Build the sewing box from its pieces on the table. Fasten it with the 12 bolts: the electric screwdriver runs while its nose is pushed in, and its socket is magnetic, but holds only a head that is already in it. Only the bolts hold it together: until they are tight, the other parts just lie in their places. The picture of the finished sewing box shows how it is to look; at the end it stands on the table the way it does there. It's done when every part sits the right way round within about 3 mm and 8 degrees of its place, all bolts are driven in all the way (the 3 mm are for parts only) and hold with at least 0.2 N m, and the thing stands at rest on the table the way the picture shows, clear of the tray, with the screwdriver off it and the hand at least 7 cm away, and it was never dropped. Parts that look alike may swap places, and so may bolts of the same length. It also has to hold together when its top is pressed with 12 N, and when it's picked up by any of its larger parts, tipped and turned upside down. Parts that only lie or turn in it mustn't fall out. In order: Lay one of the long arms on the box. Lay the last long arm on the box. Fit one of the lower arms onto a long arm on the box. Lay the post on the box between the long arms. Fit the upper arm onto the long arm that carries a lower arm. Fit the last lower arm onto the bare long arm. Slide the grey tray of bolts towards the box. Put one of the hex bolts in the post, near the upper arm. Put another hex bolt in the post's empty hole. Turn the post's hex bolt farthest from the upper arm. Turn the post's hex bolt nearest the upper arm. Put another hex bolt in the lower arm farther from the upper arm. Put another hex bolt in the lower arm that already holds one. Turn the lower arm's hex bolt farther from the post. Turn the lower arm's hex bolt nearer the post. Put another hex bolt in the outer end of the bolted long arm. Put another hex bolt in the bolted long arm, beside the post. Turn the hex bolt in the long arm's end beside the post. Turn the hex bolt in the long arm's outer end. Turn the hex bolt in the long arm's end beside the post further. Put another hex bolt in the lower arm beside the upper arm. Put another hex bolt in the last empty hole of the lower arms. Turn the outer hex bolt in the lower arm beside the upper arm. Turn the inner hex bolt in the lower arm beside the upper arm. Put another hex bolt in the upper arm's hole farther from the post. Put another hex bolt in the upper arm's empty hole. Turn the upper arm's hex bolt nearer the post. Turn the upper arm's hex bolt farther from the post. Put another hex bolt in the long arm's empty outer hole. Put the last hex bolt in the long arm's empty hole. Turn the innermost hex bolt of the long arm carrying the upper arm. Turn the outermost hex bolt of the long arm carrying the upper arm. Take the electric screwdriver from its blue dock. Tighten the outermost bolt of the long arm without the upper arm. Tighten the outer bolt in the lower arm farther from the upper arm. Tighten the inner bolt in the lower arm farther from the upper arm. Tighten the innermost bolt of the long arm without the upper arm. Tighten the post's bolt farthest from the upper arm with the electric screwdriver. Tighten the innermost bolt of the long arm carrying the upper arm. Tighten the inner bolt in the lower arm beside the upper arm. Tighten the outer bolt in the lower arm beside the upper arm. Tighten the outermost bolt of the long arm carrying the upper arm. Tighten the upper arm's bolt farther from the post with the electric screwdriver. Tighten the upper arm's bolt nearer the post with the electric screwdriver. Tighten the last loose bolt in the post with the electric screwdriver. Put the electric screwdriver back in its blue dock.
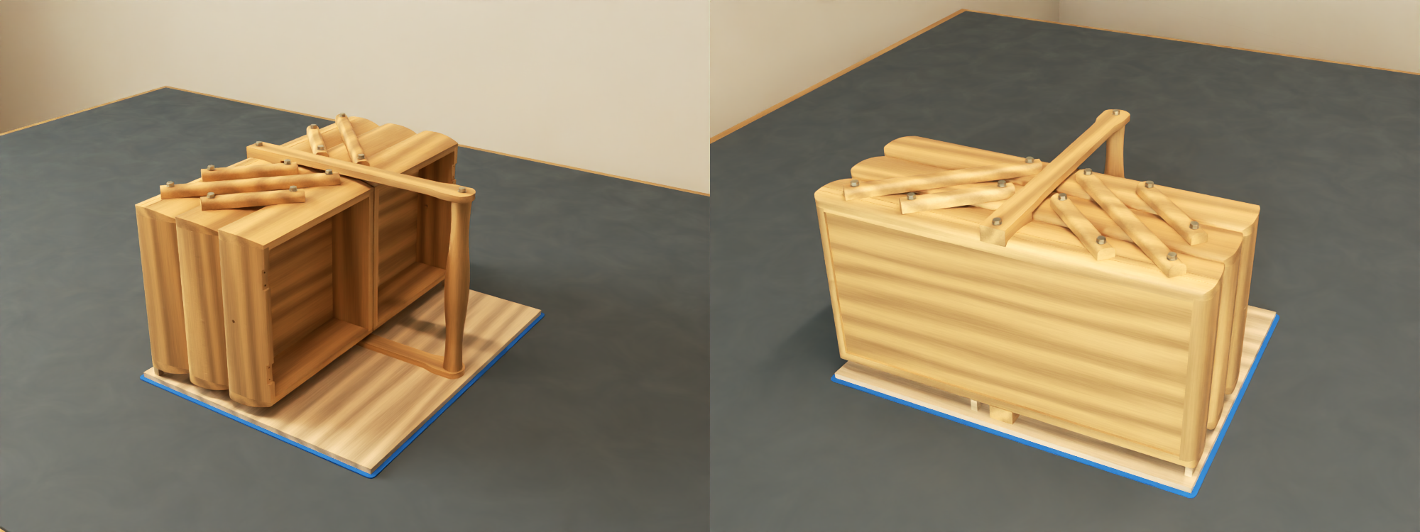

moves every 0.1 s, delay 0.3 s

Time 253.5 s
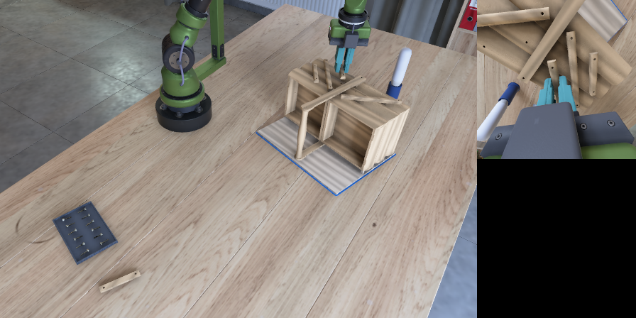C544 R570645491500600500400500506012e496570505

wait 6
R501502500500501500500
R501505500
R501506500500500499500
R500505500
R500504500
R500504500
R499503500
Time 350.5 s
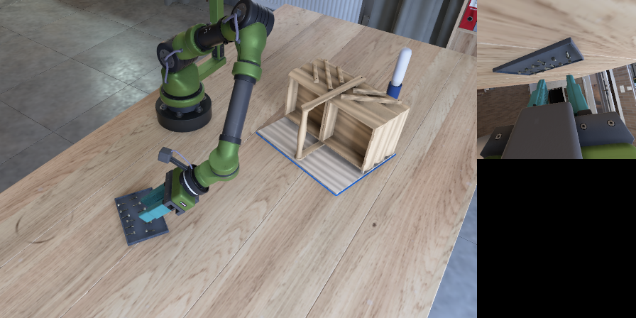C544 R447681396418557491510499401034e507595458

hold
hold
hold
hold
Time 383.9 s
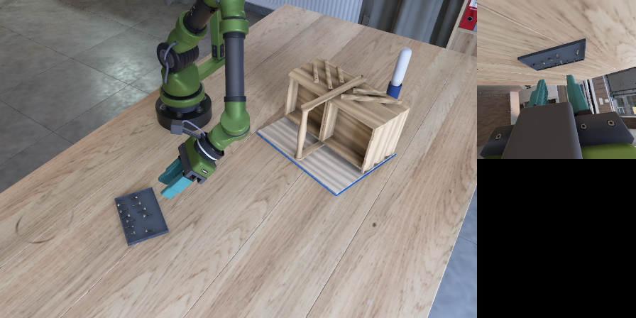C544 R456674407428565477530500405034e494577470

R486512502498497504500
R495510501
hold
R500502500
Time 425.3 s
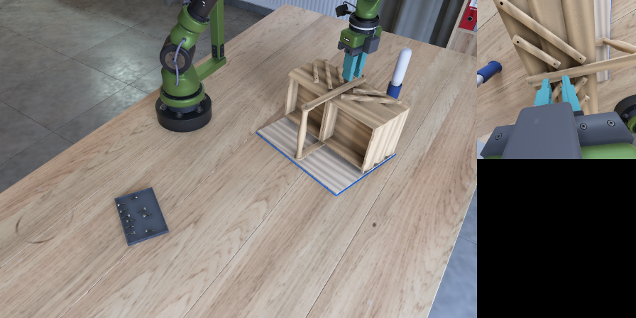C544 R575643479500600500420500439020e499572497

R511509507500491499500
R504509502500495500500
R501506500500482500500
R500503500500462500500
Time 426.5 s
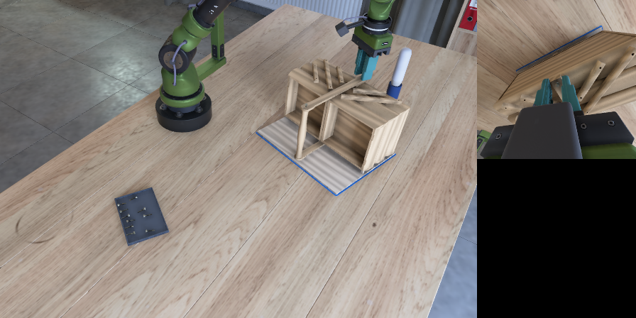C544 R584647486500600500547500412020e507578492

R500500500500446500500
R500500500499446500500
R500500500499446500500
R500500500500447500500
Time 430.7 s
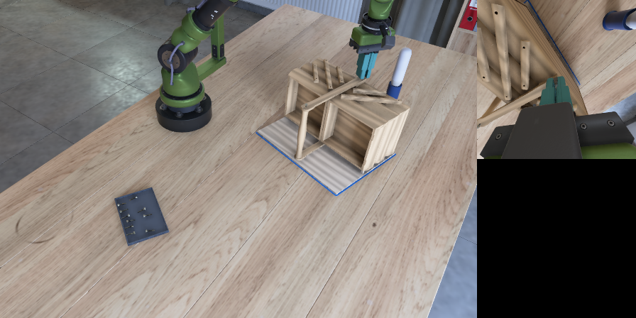C544 R584647486500600500598500520006e507579487

R500502501500553500500
R500502501500553500500
R500502501501553499500
R500502501501553499500
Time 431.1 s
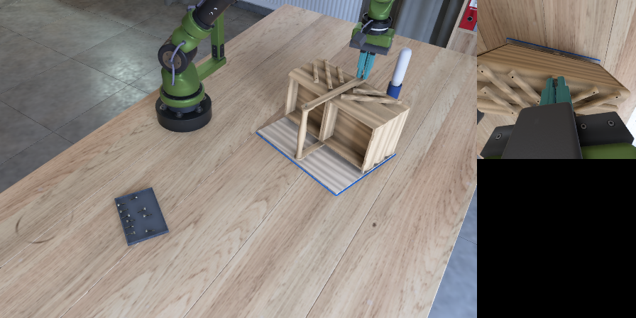C544 R584647486500600500584500446006e507578490

R500502501500553500500
R500502501500553500500
R500502501501553500500
R501502500501553500500
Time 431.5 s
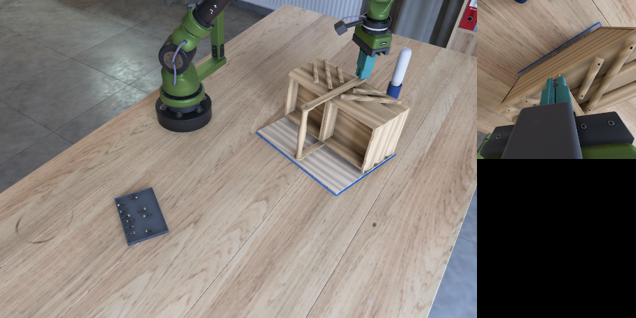C544 R584647486500600500522500402006e507578493

R501502501501553500500
R501502501500553499500
R500502500500553499500
R500502500500554500500
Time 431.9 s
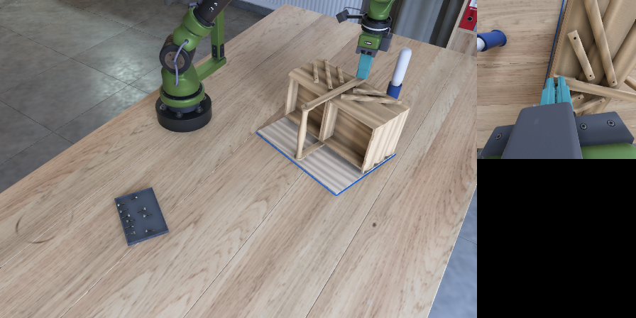C544 R583647486500600500447500415006e508578496

R500502500500554500500
R500501500500553500500
R500502500500553500500
R500502500500553500500
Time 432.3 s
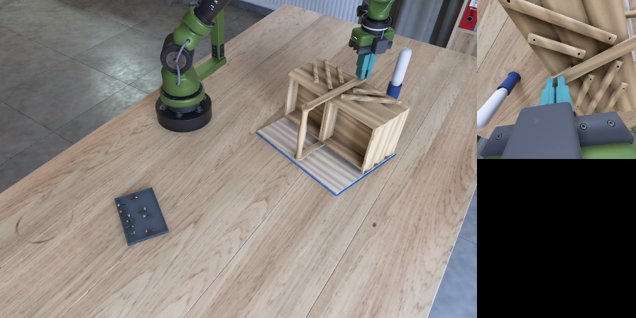C544 R584647486500600500403500477006e508578500

R500502500500553500500
R500502500500553500500
R500502500500553500500e503504513
R500502500500553500500
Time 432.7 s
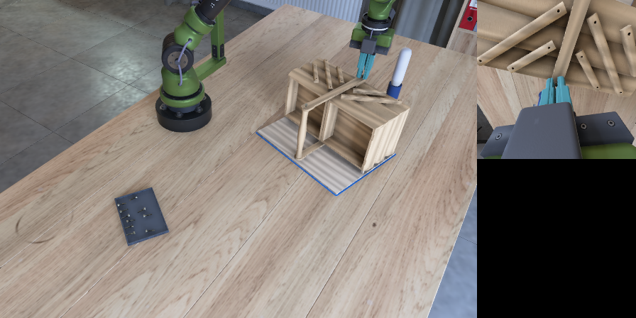C544 R584647486500600500415500552006e509579504

R500502500500553500500
R500502500500547500514
R500502500500527500500
R500502500500509500500
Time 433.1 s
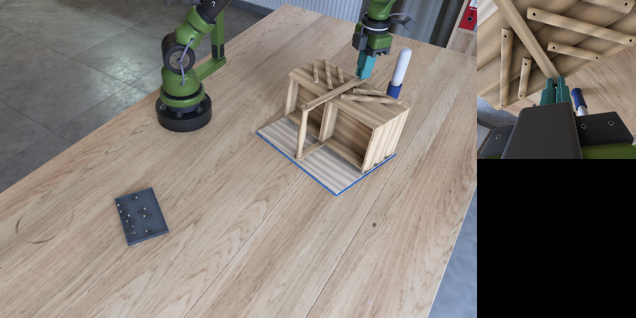C544 R584647486500600500476500597006e510580508

hold
hold
hold
R500499500500493500500
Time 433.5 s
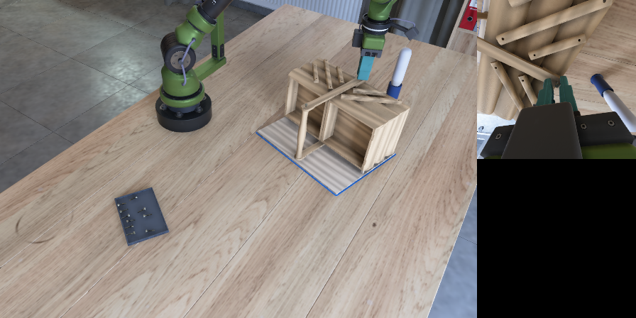C544 R584647486500600500519500598020e511581511

R500499500500474500500
R500499500500456500500
R500499500500449500500
R500499500500448500500
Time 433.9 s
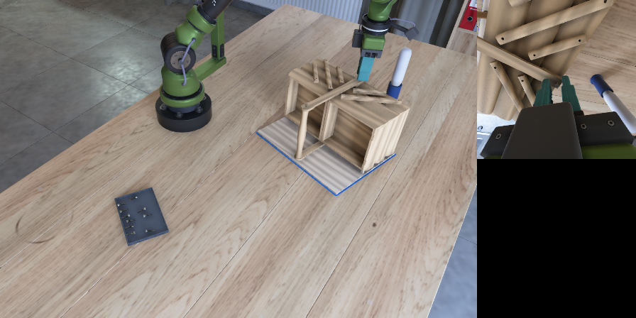C544 R584647486500600500516500599020e511581511

R500500500500447500500
R500500500500447500500
R500500500500448500500
R500501500500448500500
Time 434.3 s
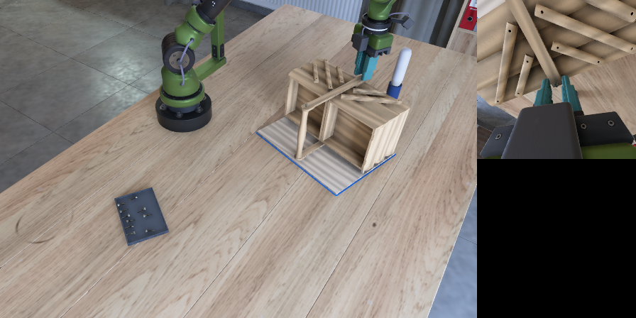C544 R584647486500600500449500586020e509580507

R500501500500447500500
R500500500500447500500
R500499500500448500500
R500499500500448500500
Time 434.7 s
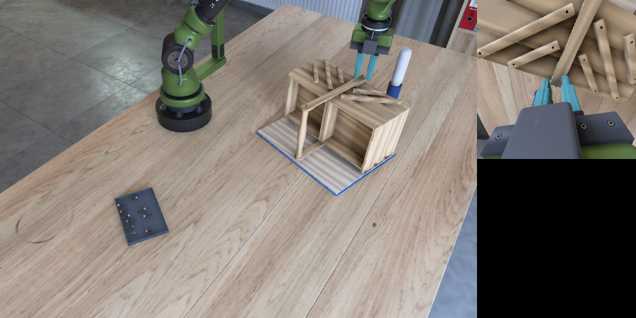C544 R584647486500600500403500525020e508578502

R500500500500447500500
R500500500500447500500
R500500500499448501500
R500500501499448501500
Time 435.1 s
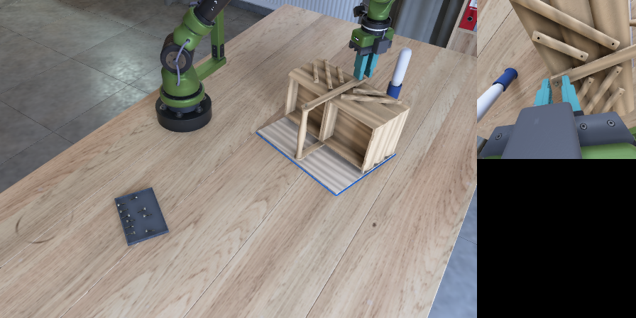C544 R584647486500600500413501450020e508578499

R500500501500447500500
R500500500500447500500
R500500499500447500500
R500501500500448500500
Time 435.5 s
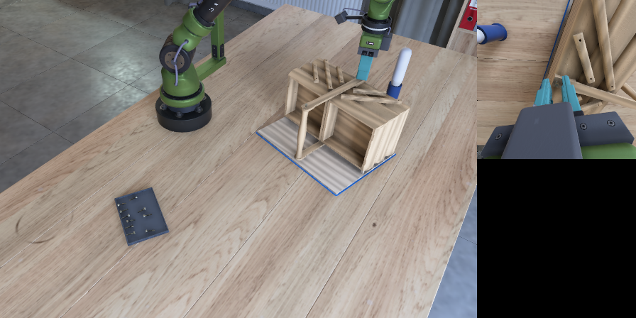C544 R584647486500600500473500404020e507578495

R500500500500448500500
R500500500500447500500
R500500500500447500500
R500500500499448500500
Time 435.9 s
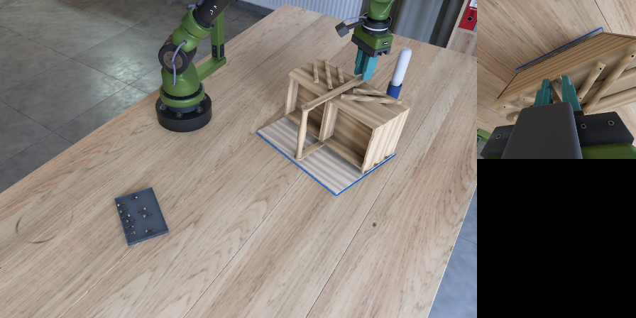C544 R584647486500600500549500413020e507578492

R500500500499448500500
R500500501500447501500
R500500500500447501500
R500500500500454500500
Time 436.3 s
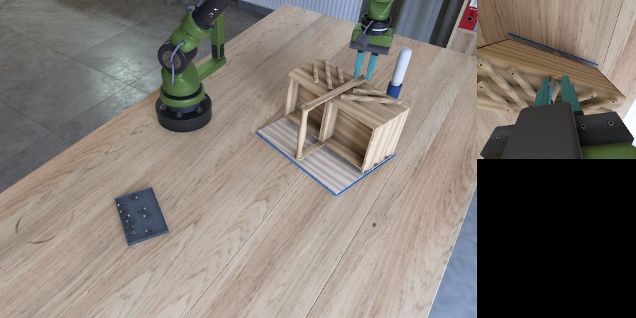C544 R584647486500600500596500472020e506578488

R500500500500473500500
hold
hold
hold
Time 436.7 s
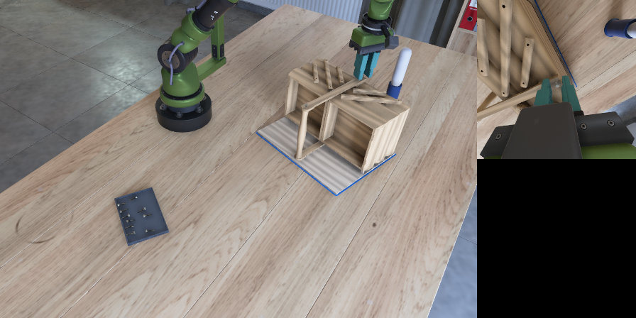C544 R584647486500600500590500544020e507579485

hold
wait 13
R501500499502500501500
R501500498505500502500
R500500499504500502500
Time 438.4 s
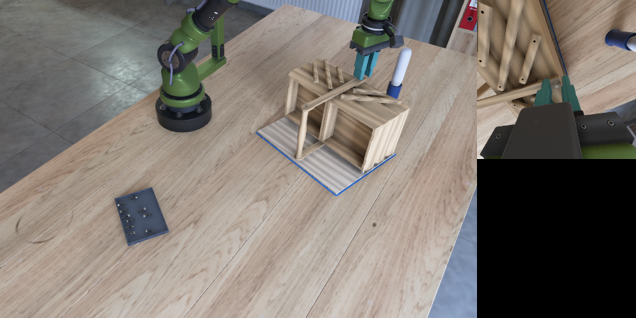C544 R584647486500600500586500551020e507579485

hold
hold
R500500500500500500480
hold
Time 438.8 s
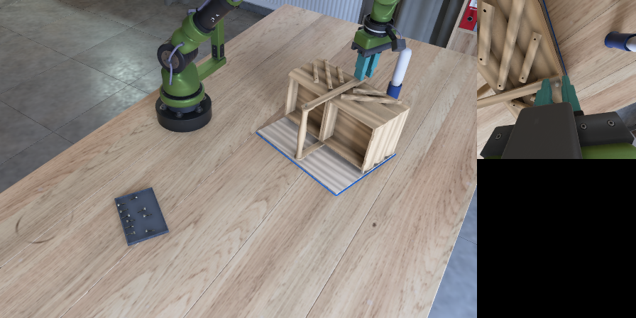C544 R584647486497600505586500551020e508581484

hold
hold
hold
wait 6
R500501500498500498500
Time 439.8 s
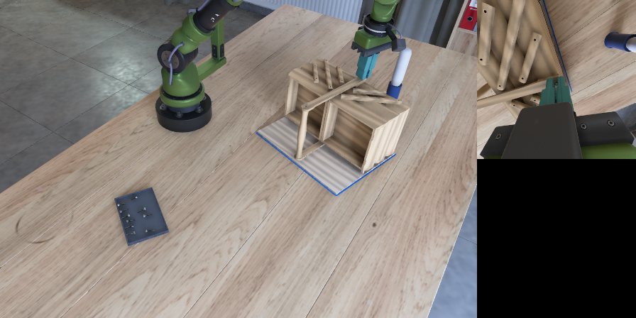C544 R584647486497600505586500551006e508581484

R500501500495503497500
R500501500496522499500
R500501500499543500500
R500501500500554500500
R500501500500555500500
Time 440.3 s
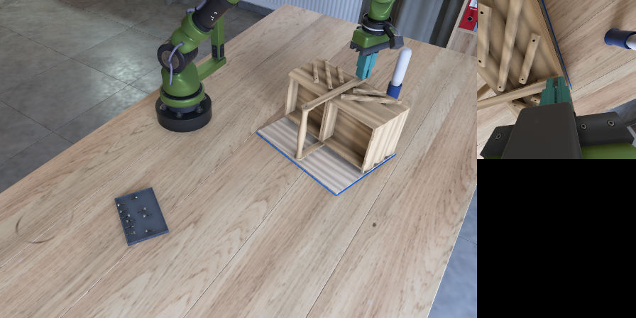C544 R584647486500600500588500547006e507579485

R500501500500555500500
R500501500500555500500
R500501500500555500500
R500501500500555500500
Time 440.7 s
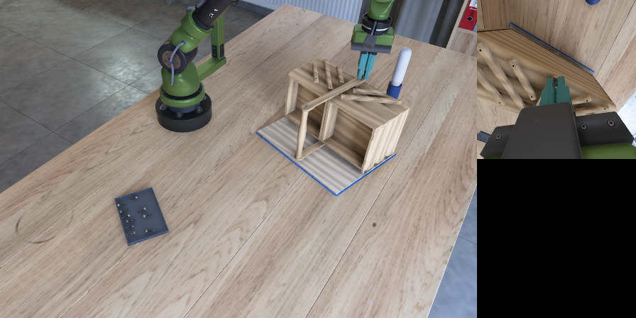C544 R584647486500600500596500472006e507578488

R500501500500556500500
R500501501500556500500
R501500501500555500500
R501500501500555500500
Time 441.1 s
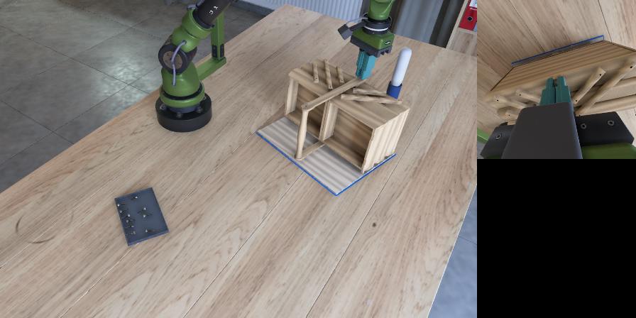C544 R584647486500600500545500411006e507578491

R501499500500555499500
R500499500500555499500
R500498500501555499500
R501498500501555500500
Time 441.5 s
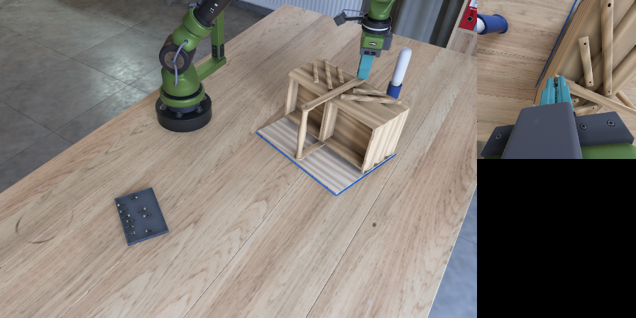C544 R584647486499600500466499406006e507578495

R501498500500555500500
R501498500499552500500
R500498500500533499500
hold
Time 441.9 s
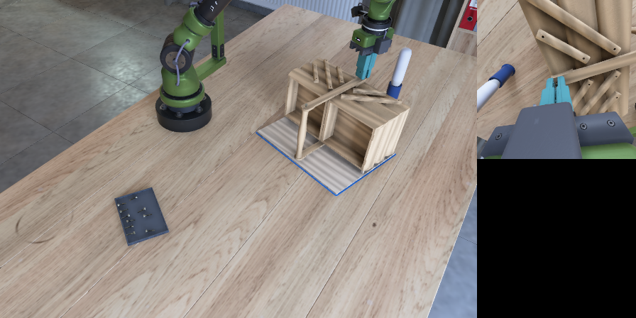C544 R584647486499600501408500460006e508578498

hold
R501498500500500500500
hold
hold
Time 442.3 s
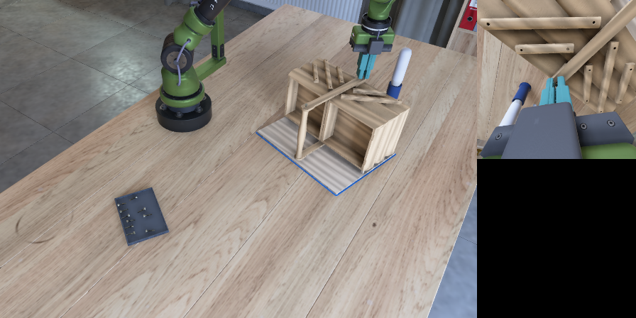C544 R584647486500600500400500498006e508578501

hold
hold
hold
R500498500500500499514
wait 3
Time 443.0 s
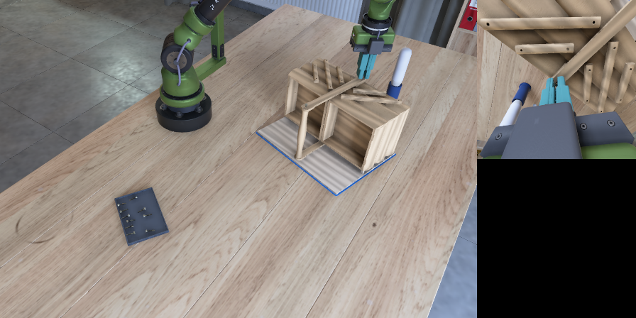C544 R584647486500600500400500499006e508578501

hold
R500501500
hold
hold
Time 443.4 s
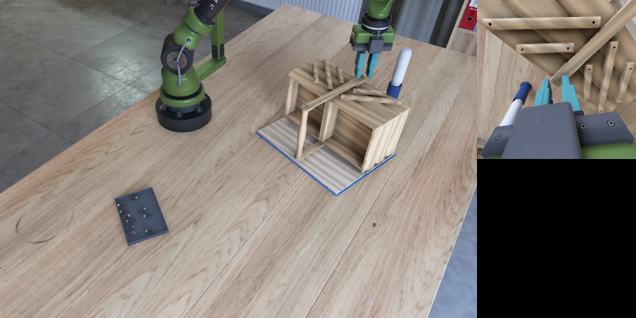C544 R584646486501600500400501499020e508578501

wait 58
R500499500
R500495500
R499490499
R497486493501501500500
R495484485502503500507
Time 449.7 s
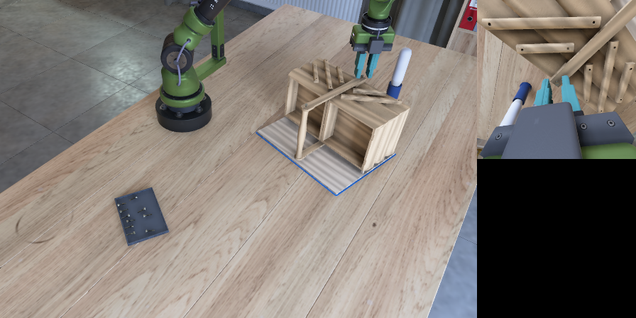C544 R584646486500600500400500499020e508578501

R492489472504506500500
R489496460506509500514
R486500454507510500500
R483500454507510500500
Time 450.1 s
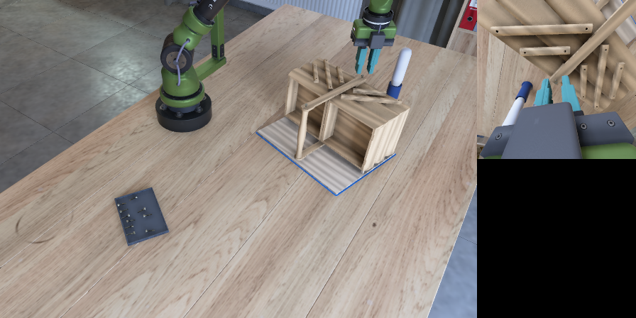C544 R583641483501600501400501500020e507577499

R481499455507510499500
R480499456507510499500
R479500457506511498500e495501483
R477501458506511498500
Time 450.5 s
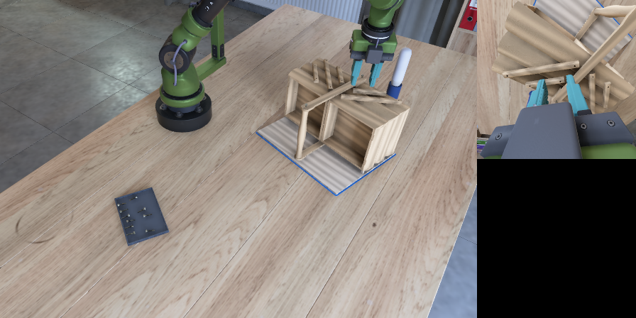C544 R577640465502599511401500514034e505577490

R474502459506510498500
R471505460506510498500
R470508462506510498500
R469511464506510498500
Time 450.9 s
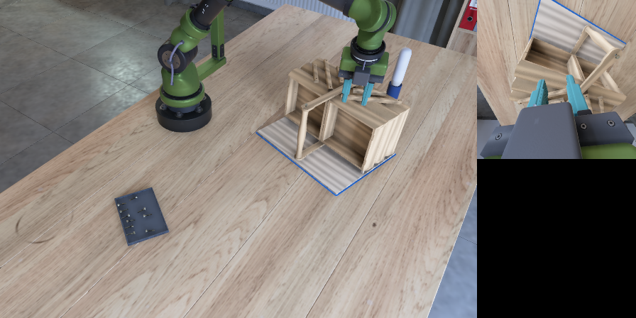C544 R568640446507598520405501530034e503577482

R469514466506510497500
R468515467506510497500
R466516468506510497500
R465516469505510496500
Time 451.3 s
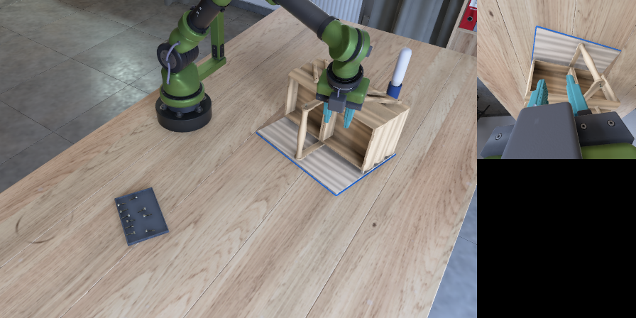C544 R555643430513595528410500544034e499577474

R464516471505510496500
R463515473505510496500
R463515474505510496500
R463515475505510496500
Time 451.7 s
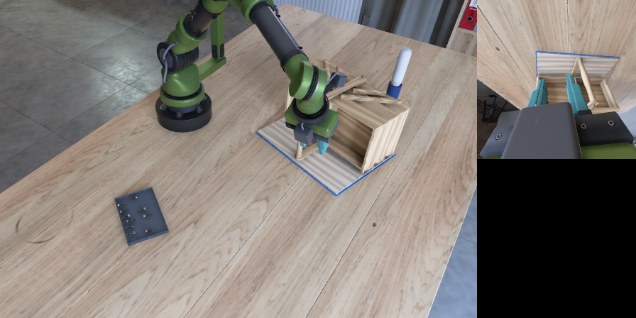C544 R541649416523592533418500557034e494579465

R461515477505510496500
R459514479505510495500
R459514481504511495500
R460515482504511495500
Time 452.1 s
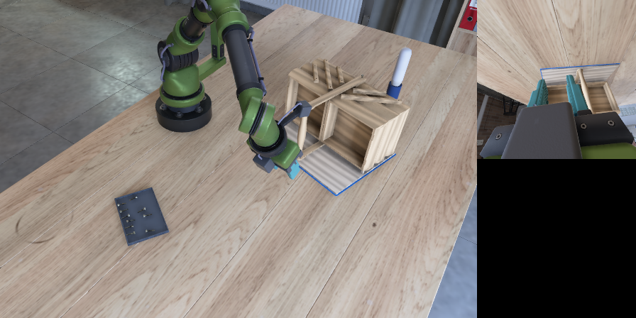C544 R525656404534587536427500568034e488582456

R458515485504510495500
R456514487504510495500
R454514489504510495500
R453516490503510494500
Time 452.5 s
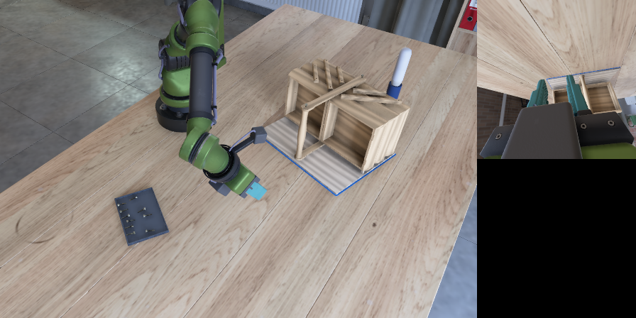C544 R508662396546582535439500579034e480586448

R453516492503510494500
R454516495503511494500
R455516497503511494500
R455516499503510494500e477517488
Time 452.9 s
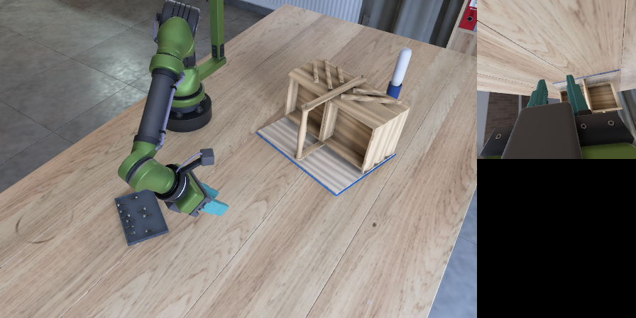C544 R488668391558575532451500587034e469590441

R455516501502510494500e484520487
R457515503502510494500e487522488
R463514503502509495500e488522489
R471514502501507496500e491522490
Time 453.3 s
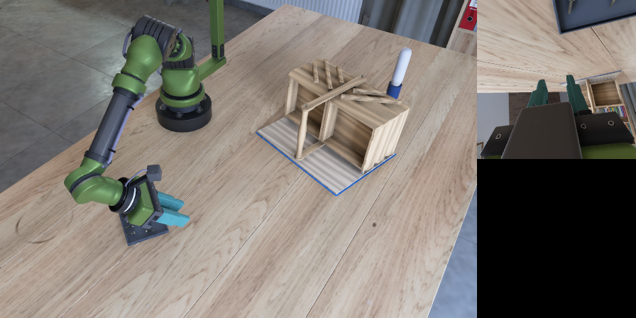C544 R468675389569568525466500594034e458596435

R483513501
R493511500e500512495
R499506500
hold
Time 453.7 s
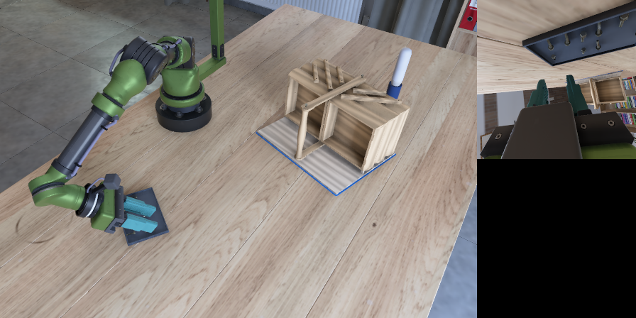C544 R452681390577562517478500598034e453606431

hold
R500500500
hold
hold
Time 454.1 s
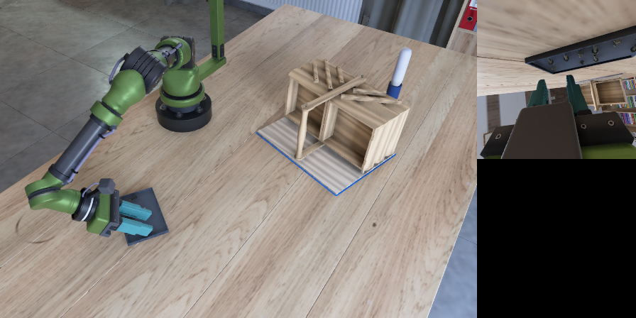C544 R451684390577562516479500598034e453609429

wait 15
R500500500500501500476
R500502500
R500504500500502500500
R501505500501503500500
R501505499500504500500
R500505499
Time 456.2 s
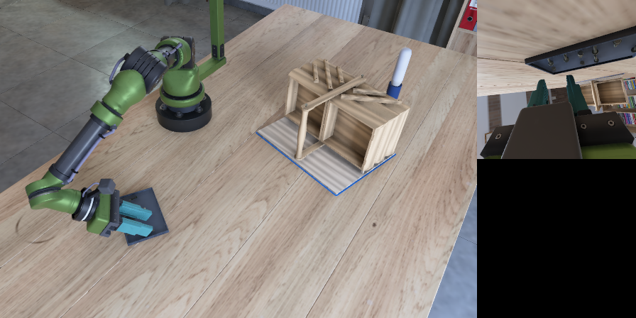C544 R451685390577562516480500598027e453609429

R500504500500501500500
R500503500
R500503500
R500502501
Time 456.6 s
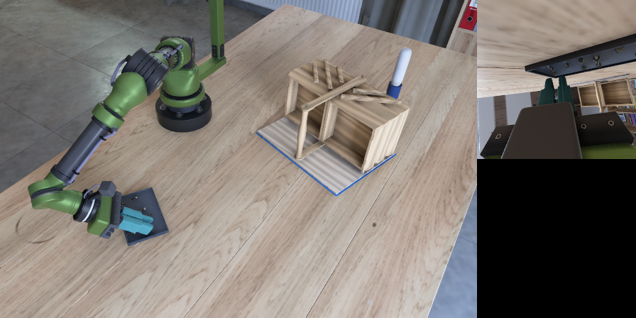C544 R451687390578562512484500599010e453610429

R500501502
R500500502
R499500502
R499499502
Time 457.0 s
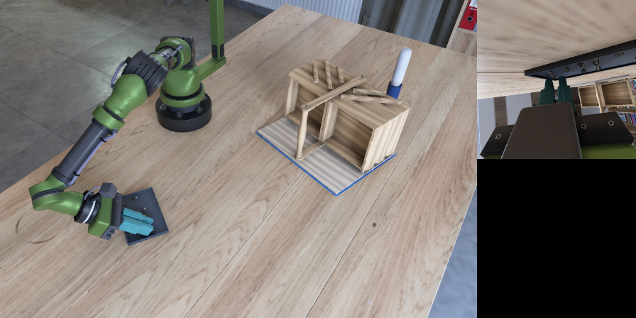C544 R451688391578561512484500599010e453610429

R500499501500500500522
R500498499
R500497498
R500497499
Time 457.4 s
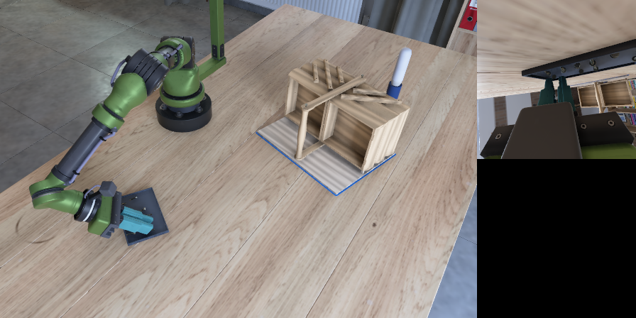C544 R451688391578561512484500599010e453610429

R501498500
hold
hold
hold
